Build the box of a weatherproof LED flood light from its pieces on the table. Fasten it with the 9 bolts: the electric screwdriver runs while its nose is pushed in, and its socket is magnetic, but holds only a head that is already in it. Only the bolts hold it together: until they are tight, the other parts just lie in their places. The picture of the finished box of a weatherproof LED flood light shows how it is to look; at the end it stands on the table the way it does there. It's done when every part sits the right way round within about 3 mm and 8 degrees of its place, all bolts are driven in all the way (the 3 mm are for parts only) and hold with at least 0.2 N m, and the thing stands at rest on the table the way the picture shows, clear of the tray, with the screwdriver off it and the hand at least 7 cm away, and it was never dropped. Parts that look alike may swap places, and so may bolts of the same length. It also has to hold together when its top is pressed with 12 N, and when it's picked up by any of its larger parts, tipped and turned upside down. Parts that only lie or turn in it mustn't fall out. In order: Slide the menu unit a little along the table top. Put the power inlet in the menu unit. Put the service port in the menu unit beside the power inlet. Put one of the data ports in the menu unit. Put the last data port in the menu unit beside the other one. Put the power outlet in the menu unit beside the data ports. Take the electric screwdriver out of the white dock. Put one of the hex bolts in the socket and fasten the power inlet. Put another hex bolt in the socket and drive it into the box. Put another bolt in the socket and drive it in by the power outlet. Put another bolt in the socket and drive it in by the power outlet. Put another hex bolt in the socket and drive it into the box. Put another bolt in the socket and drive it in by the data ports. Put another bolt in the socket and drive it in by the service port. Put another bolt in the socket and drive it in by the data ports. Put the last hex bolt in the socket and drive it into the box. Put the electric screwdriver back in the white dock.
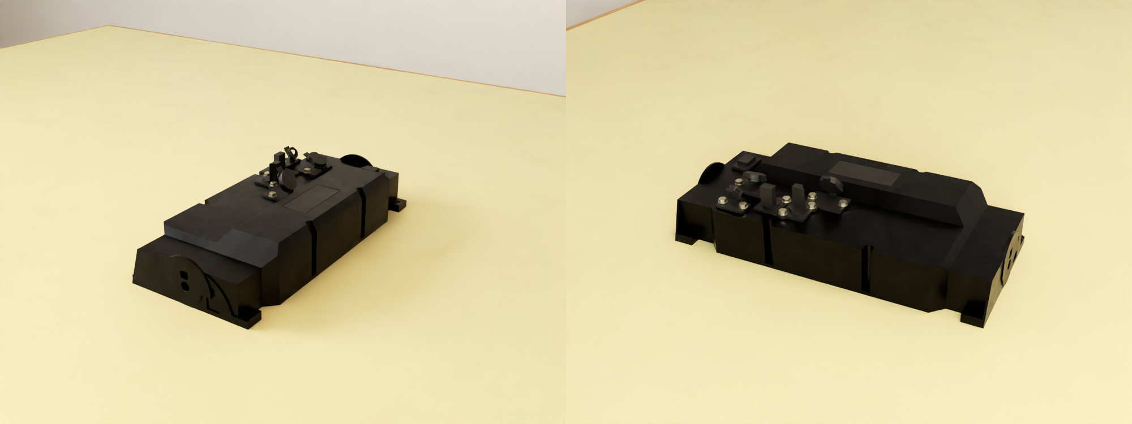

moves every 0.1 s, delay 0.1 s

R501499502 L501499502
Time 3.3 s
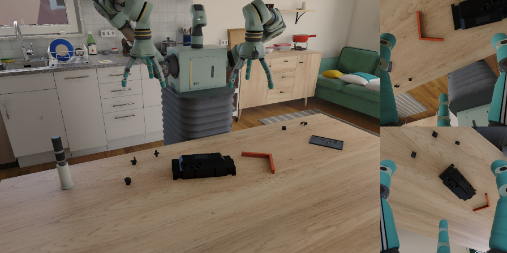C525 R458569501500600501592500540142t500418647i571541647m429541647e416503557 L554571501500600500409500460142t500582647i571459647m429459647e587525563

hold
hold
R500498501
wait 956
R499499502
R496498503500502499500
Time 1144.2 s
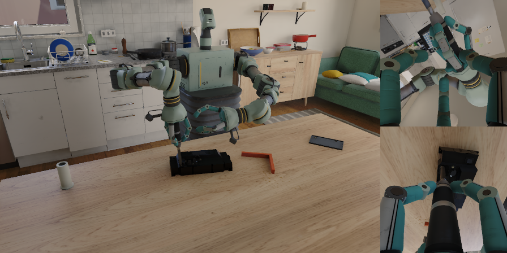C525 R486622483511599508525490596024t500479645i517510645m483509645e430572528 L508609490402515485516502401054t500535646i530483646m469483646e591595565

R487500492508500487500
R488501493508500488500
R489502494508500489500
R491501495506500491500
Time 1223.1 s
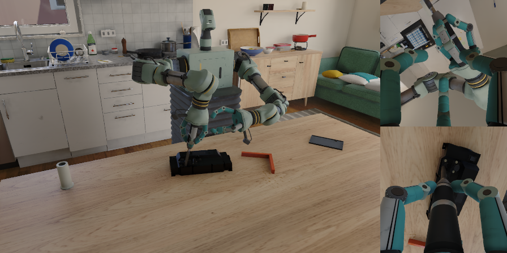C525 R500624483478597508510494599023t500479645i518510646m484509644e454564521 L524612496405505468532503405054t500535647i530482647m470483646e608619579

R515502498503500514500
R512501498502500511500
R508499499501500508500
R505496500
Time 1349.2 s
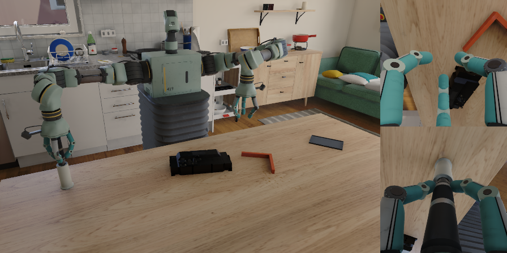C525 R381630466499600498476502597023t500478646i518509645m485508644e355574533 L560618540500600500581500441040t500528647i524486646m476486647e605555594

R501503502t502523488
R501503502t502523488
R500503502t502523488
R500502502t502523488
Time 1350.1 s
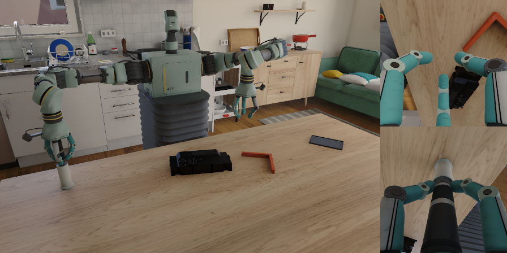C525 R382632466499600498476502597023t500478645i518509645m485508644e355575533 L560618540500600500581500441040t500528647i524486646m476486647e605555594

Rt502524487
Rt502523488
Rt502522488
Rt502523488i476480481
Rt502523488
Rt502523488
Rt502520490i481482486m514491491
Rt501518491i482485488m512492492
Rt501509497i492492496m506496497
Rt500499500i499500500m501500500
Rt500498500i501500500m499501500
Rt500498500i502501500m498501500
Rt500498500i502501500m498501500
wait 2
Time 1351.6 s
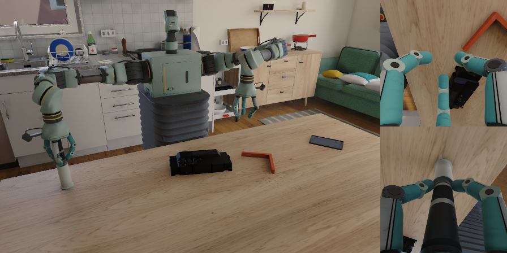C525 R381632466499600498476502597030t500474646i521511646m482510644e355575533 L560618540500600500581500441040t500528647i524486646m476486647e605555594

Rt500501500m499501501
Rt500492500i509505500m490506501
Rt500490501i510506501m488507502
Rt500491500m489507501
Rm494504501
Ri502502500
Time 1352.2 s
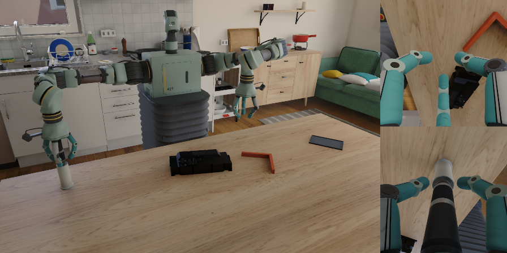C525 R381632466499600498476502597050t500466647i529516646m472516646e355575533 L560618540500600500581500441040t500528647i524486646m476486647e605555594

Rt500499500
R501496502t500496500i504503500m496502500
R501490502
R501479501m497502500
R501467500
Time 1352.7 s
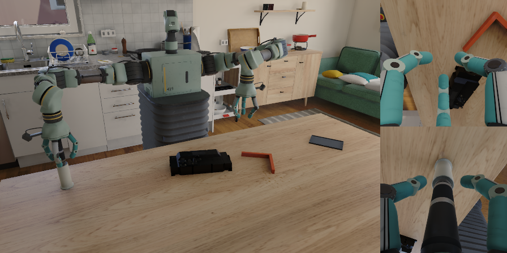C525 R382631467499600498476502597060t500462646i533519646m467519646e355574533 L560618540500600500581500441040t500528647i524486646m476486647e605555594

R501458500
R500452501t500499500m499501500
R500449502t500496500i503502500m497502500
R500448502
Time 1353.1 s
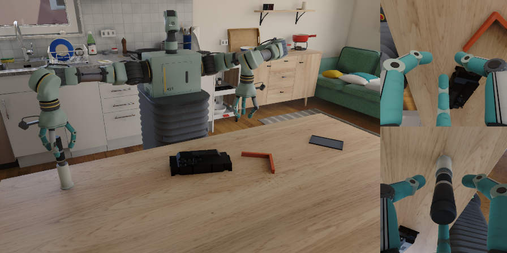C525 R382619466499600498476502597063t500461646i534520646m466520646e356571532 L560618540500600500581500441040t500528647i524486646m476486647e605555594

R501450502
R501453502
R501460502
R501469502
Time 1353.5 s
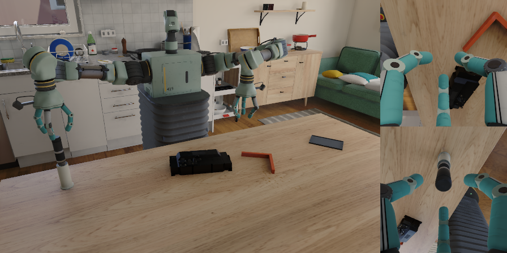C525 R382602466499600498476502597069t500457646i537521646m464521646e358564531 L560618540500600500581500441040t500528647i524486646m476486647e605555594

R500481502
hold
hold
hold
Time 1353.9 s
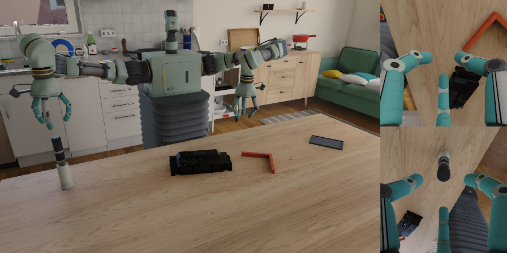C525 R382594466499600498476502597069t500457646i537522646m463521646e360560530 L560618540500600500581500441040t500528647i524486646m476486647e605555594

hold
hold
hold
hold
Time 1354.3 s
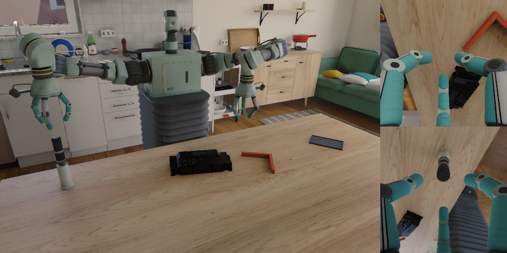C525 R381594466499600498476502597069t500457646i537522646m463521646e360559530 L560618540500600500581500441040t500528647i524486646m476486647e605555594

hold
hold
hold
hold
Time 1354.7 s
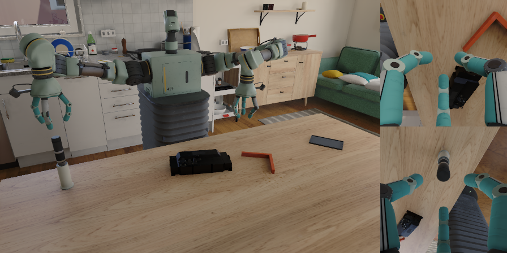C525 R382594466499600498476502597069t500457646i537522646m463521646e360559530 L560618540500600500581500441040t500528647i524486646m476486647e605555594

done
